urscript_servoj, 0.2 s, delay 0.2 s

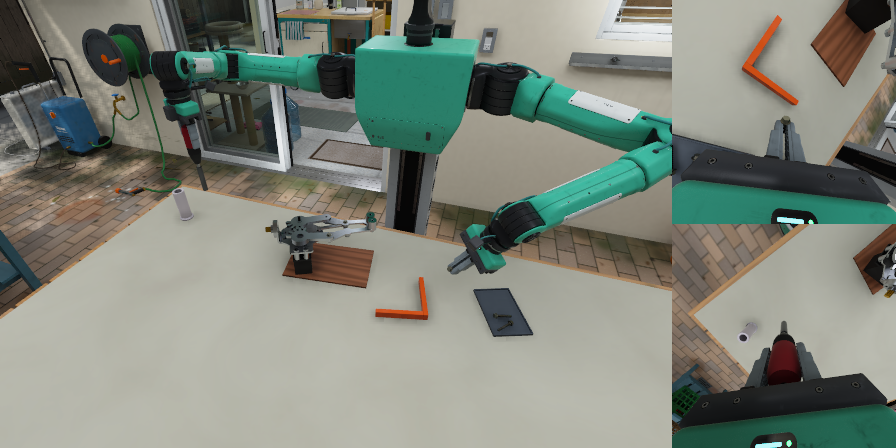R joints 74 92 -60 108 -85 102 39, 433 -562 1079, 1 1 -100, 38 93 1, 37. L joints 79 66 -104 118 -81 49 -6, 461 222 857, -2 -52 -86, -75 -56 35, 5. Torso joints 635. Base. Camera 1177 195 1510, -73 -31 -61, -37 93 -3
servoj([1.2845, 1.5994, -1.0389, 1.8881, -1.4802, 1.7879, 0.6885]) # right
rq_move(170) # right
servoj([1.3837, 1.1506, -1.8066, 2.0637, -1.4170, 0.8477, -0.1073]) # left
rq_move(244) # left
set_torso([0.635])
set_base([0.000, 0.000, 0.0000])

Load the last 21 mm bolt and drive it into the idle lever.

servoj([1.3019, 1.4559, -0.9928, 2.0309, -1.4545, 1.8486, 0.3689]) # right
rq_move(255) # right
servoj([1.2950, 1.0915, -1.7125, 2.0345, -1.2367, 0.7326, -0.4132]) # left
rq_move(255) # left
set_torso([0.640])
set_base([0.000, 0.000, -0.0002])
